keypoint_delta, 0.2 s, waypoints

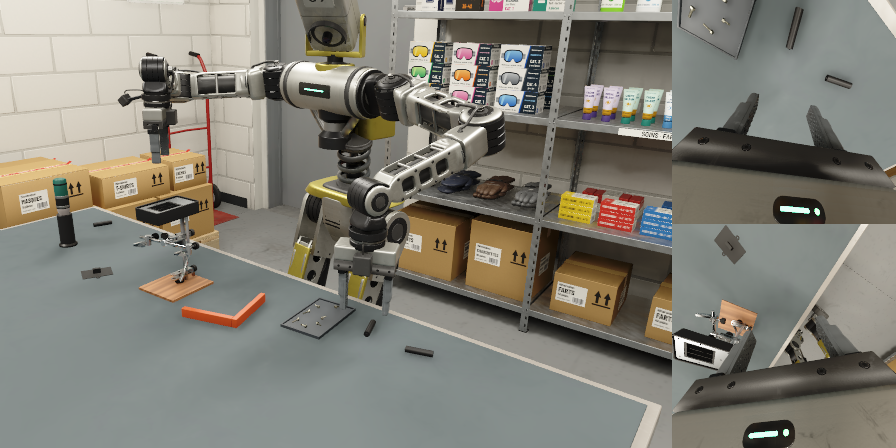R -437 321 1436, 0 100 0, -6 0 100, 84. L 63 490 959, 0 100 1, 97 0 -26, 68. Base. Camera 595, 1 33 94, 100 -2 0

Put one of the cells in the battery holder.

L538517477502500502500502496 B500500500
